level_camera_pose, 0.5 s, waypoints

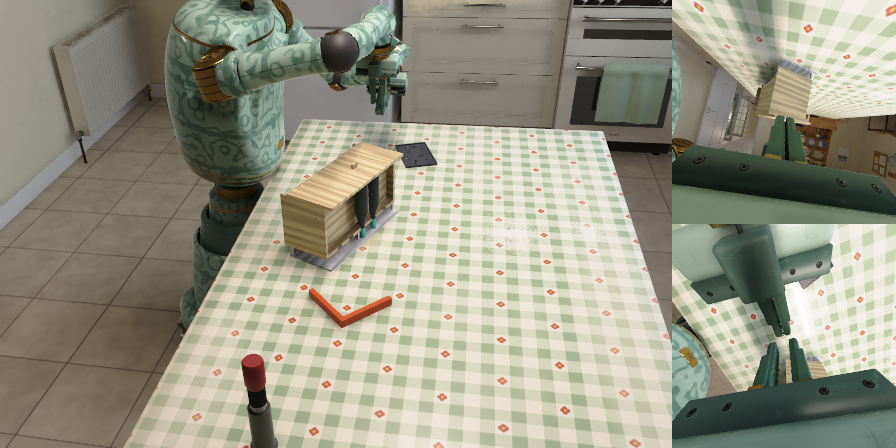R 87 730 1776, 0 100 0, 96 0 -28, 16. L 94 769 1795, -25 48 -84, 96 0 -28, 2. Base. Camera 1723, -2 54 84, 100 4 0
R522683694500600500596500472016 L523692699475548416596500472002 B500500500

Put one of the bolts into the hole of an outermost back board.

R522687694500600500596500472012 L523692699475548416596500472000
